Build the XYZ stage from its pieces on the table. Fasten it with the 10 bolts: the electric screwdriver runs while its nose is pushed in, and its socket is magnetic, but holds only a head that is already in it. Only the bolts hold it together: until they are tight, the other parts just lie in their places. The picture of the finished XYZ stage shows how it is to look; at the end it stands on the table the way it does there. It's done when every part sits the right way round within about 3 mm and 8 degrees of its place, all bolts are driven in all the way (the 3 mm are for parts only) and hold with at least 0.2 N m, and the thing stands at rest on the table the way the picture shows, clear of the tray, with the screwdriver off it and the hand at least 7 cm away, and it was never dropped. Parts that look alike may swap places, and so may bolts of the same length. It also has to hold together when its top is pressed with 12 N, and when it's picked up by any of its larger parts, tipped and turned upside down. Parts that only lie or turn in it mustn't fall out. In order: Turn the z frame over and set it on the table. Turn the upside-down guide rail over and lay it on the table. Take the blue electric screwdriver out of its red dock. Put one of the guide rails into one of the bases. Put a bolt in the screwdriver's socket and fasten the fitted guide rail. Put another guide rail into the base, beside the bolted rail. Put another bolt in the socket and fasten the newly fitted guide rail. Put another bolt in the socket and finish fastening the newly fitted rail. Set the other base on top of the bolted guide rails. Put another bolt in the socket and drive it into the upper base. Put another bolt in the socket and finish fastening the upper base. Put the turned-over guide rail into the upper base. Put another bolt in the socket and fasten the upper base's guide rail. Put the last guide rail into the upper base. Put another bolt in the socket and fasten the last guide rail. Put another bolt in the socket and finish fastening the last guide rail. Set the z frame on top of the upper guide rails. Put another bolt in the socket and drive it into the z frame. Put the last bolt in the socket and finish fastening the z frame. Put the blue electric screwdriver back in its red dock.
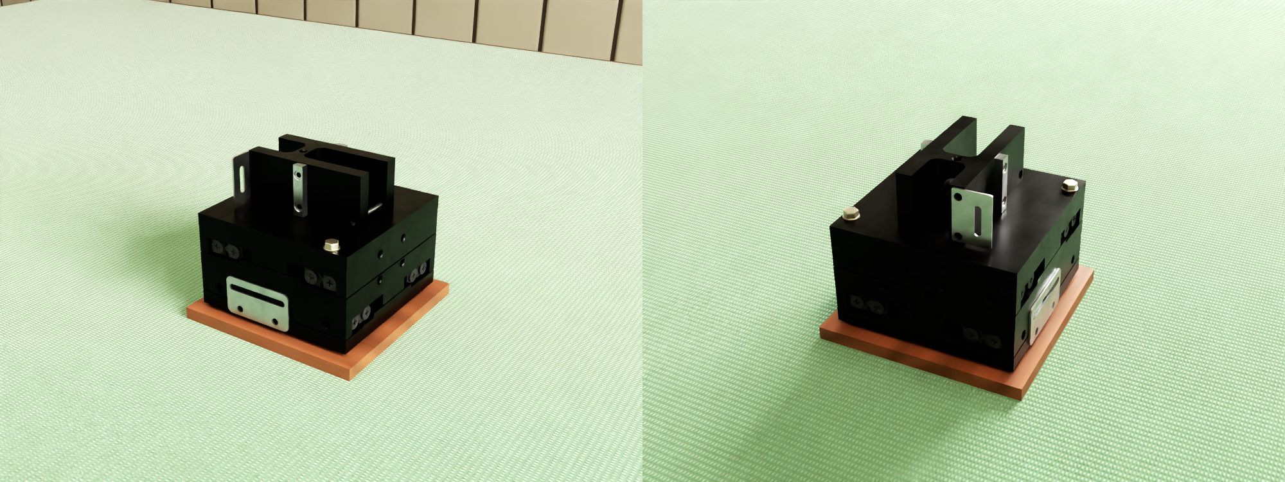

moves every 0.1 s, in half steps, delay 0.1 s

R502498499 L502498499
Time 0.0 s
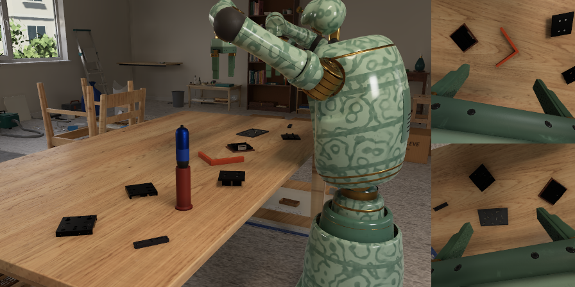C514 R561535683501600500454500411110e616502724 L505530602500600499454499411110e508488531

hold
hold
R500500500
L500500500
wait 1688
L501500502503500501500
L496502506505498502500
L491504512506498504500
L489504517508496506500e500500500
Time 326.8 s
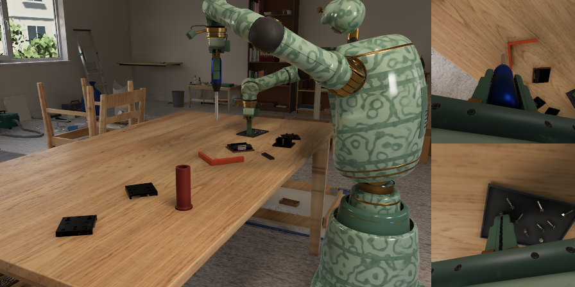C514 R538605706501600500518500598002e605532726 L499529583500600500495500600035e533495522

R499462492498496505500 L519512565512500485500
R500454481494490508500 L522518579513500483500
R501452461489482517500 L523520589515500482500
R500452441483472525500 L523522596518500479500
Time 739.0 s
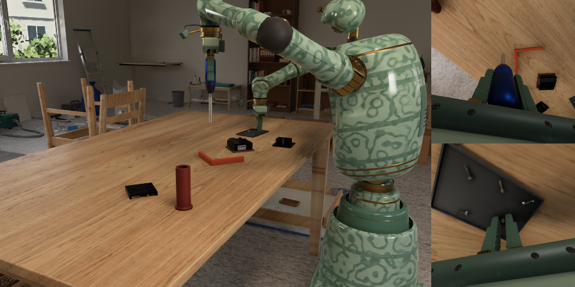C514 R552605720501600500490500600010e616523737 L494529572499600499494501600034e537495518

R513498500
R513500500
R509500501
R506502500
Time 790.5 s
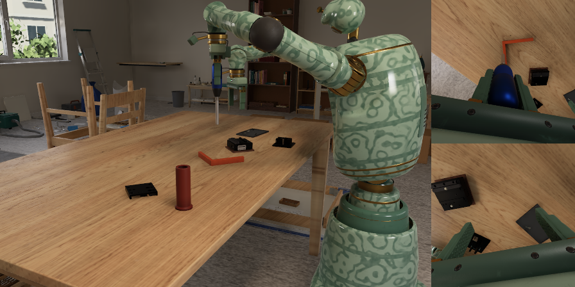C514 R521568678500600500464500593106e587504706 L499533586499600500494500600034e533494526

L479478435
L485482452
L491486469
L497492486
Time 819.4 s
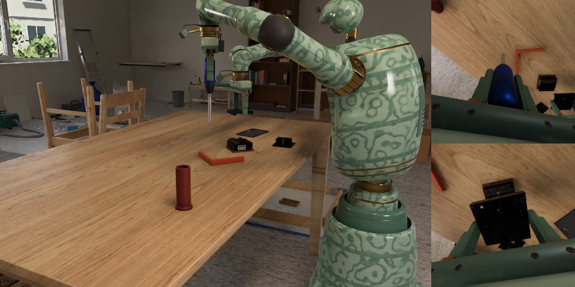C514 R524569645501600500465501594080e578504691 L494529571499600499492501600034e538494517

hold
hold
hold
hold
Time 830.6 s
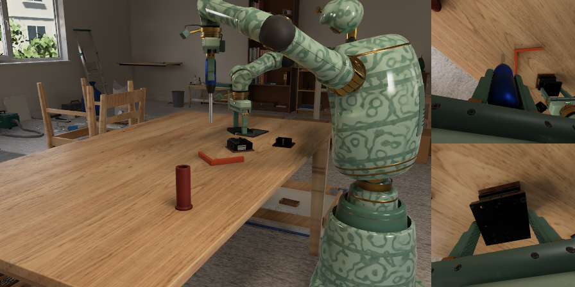C514 R523589642500600500467500595080e575515690 L494529572499600499492501600034e539494519

R502518499
R502508499
hold
hold
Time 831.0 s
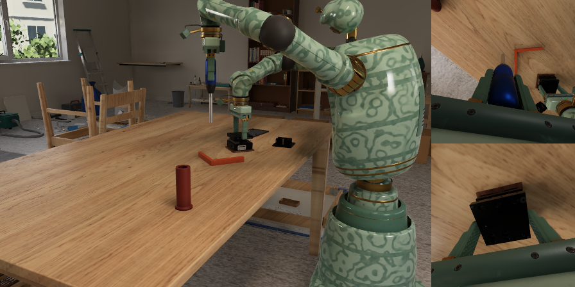C514 R523593642500600499468501595080e575519690 L494529572499600499492501600034e539494519

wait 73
R501500502
R503502501498502507500
R503504503496502512500
R504504501496500512500
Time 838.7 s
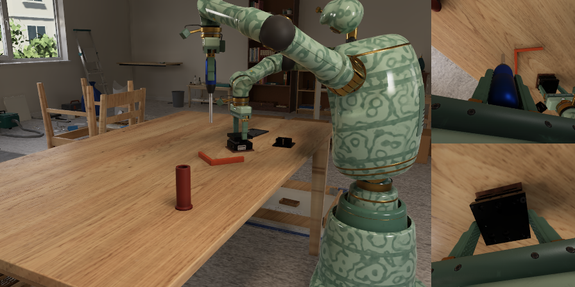C514 R523594643498600499468500595080e575519691 L494529572499600499492501600034e539494519

R503504501497500510500
R502504499498500505500
R502504499
R499502498
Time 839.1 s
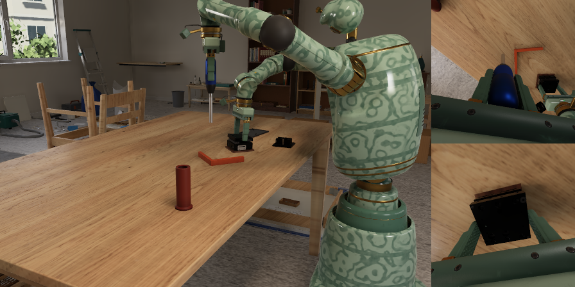C514 R524595643492600497468500595080e576519695 L494529572499600499492501600034e539494519

hold
R499498498
R497498499501500497500
R497498499502500495500
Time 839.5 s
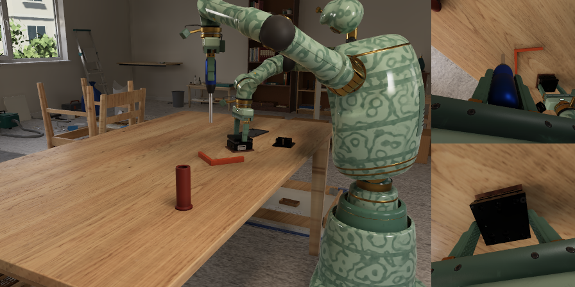C514 R523596643492600497468501595080e576520694 L494529572499600499492501600034e539494519

R498498501504500492500
R500500500504500492500
R500504500502500493500
R500506500501500496500
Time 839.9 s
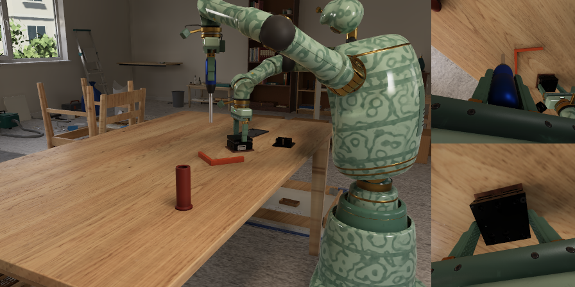C514 R523596643498600499468501595080e575520691 L494529572499600499492501600034e539494519

R500504500
R502504499
hold
R502504499
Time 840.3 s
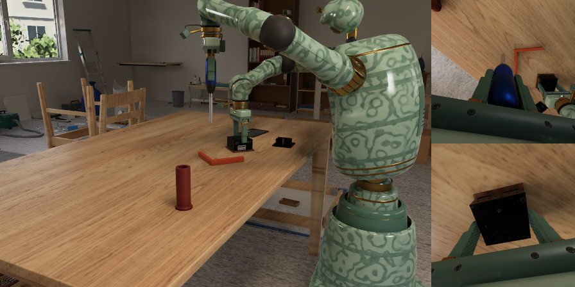C514 R523597643500600499468501595080e575521690 L494529572499600499492501600034e539494519

R502506499
R502508499
R500498500500500500500
hold
hold
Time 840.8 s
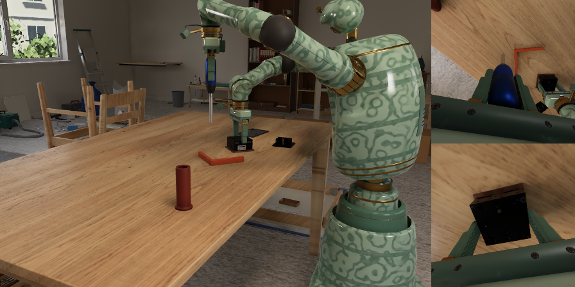C514 R523597643500600499468501595080e575521689 L494529572499600499492501600034e539494519

hold
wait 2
R502498499501500502518
hold
hold
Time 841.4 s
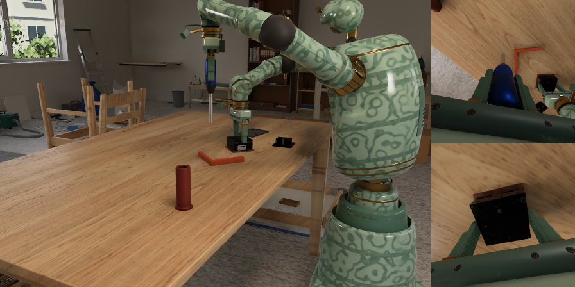C514 R523597642500600500468500595091e575521689 L494529572499600499492501600034e539494519

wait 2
R503496501
R503492501
R500478500
R502464499
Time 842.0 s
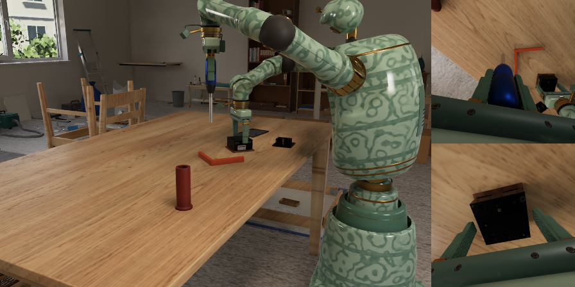C514 R523596643500600500468500595098e575521690 L494529572499600499492501600034e539494519

R502450499
R502440499
R502448499
R502462499
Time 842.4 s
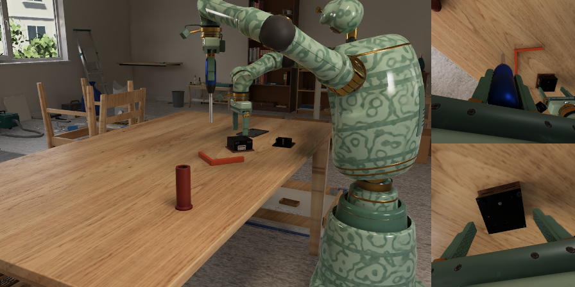C514 R523587643499600500468500595098e575515690 L494529572499600499492501600034e539494519

R502480499
hold
hold
hold
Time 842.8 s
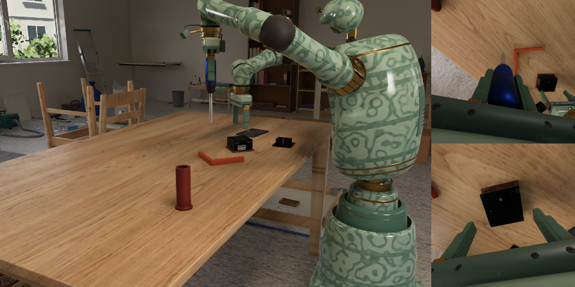C514 R523582642500600500468500595098e576512690 L494529572499600499492501600034e539494519

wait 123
R503498501500500500461
R503498508500498500500
R503500516500494500460
R508502533500486500461
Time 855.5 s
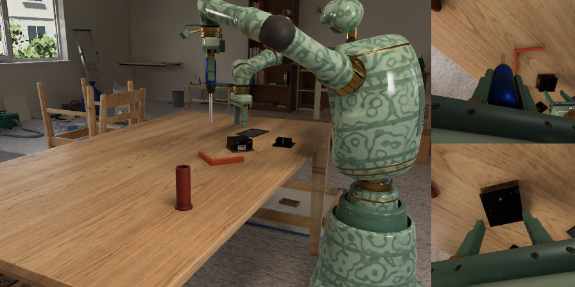C514 R523582643500600500467500595058e576512691 L494529572499600499492501600034e539494519

R512502553500476500470
R520502574500468500500
R525504589500460500500
R525504595500456500500
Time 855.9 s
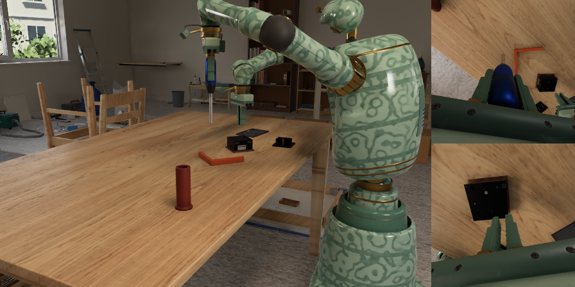C514 R526583653500600500453500588010e579511699 L494529572499600499492501600034e539494519

R524504598500456500500
R524504598502456499500
R526504597502456499500
R526504597502456499500
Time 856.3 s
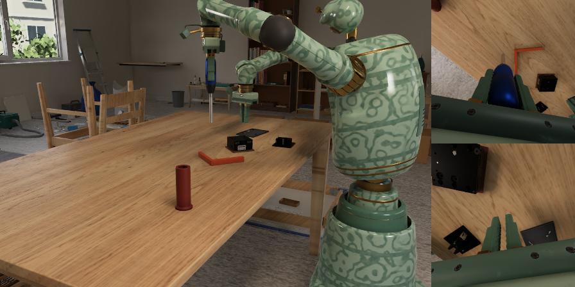C514 R530584673499600499428500569010e588509714 L494529572499600499492501600034e539494519

R524502598499456498500
R524502598501456497500
R524504598502456499500
R526506597502456499500
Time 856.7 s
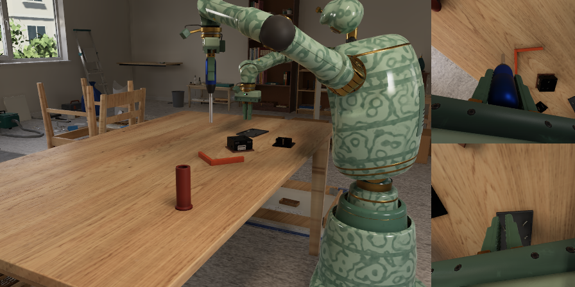C514 R535585694500600499410500543010e597509725 L494529572499600499492501600034e539494519

R524506600500456500500
R526506599500456500500
R529506600500456500500
R527510588502460499500
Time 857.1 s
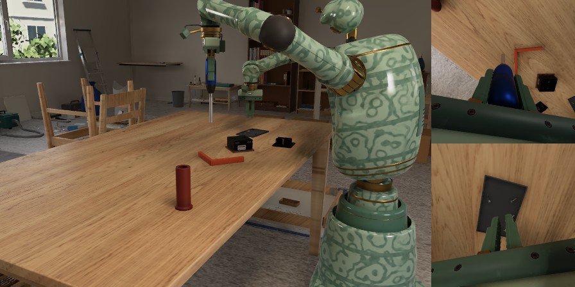C514 R540586715500600499401500512010e607510733 L494529572499600499492501600034e539494519

R520514574502468499500
R512522553502476499500
R508524535500484500500
R506522517500492500500
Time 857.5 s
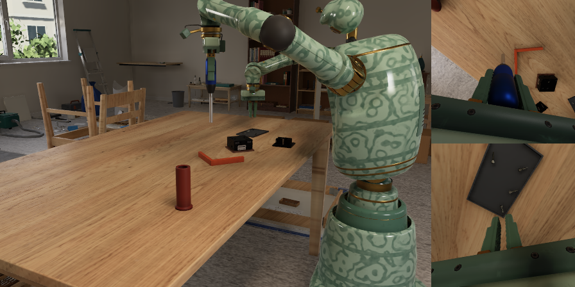C514 R544590730501600500401501488010e612512737 L494529572499600499492501600034e539494519

R501516504
hold
hold
R502498499
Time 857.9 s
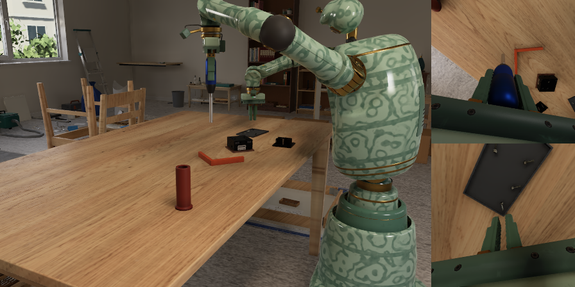C514 R544593733501600499401501484010e612514737 L494529572499600499492501600034e539494519

hold
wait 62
R502502499
R502506495
R503512490
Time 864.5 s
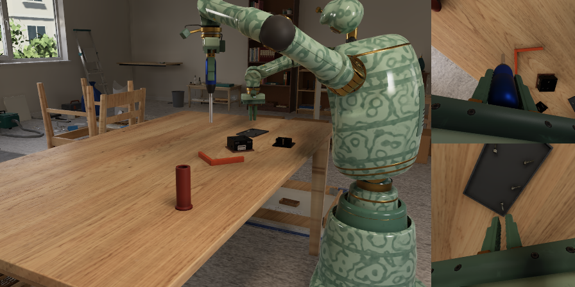C514 R544594732501600500401501484010e612514737 L494529572499600499492501600034e539494519

R504518486500502500500
R503524484500504500500
R503528484
R504528486501502502500
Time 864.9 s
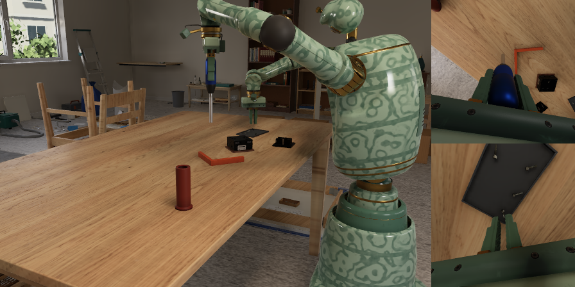C514 R545598730501600500401501486010e611516737 L494529572499600499492501600034e539494519

R503526490
R503524497
R502520499
R500514500
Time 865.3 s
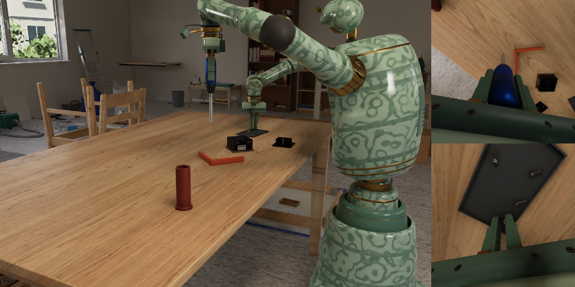C514 R545604728500600500401500487010e611519737 L494529572499600499492501600034e539494519

R500506500
hold
hold
R502500499500500500497
hold
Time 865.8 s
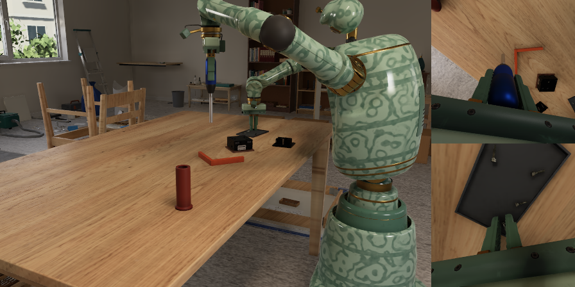C514 R545605728500600500401500487010e610520737 L494529572499600499492501600034e539494519

R500500500500500500497
hold
R501500497
R502500495
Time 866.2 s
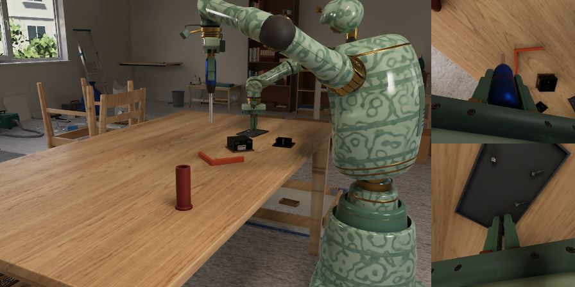C514 R545605728500600500401500487006e610520737 L494529572499600499492501600034e539494519

R504498492
R503498490
R503498490
R502498489
